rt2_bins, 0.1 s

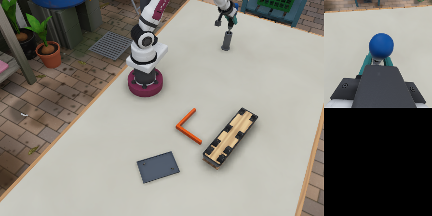R 241 468 931, 13 62 -78, 98 -21 -1, 29. Camera 539 -804 1764, -31 55 -78, 87 49 1

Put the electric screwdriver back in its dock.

0 128 128 122 128 128 128 255
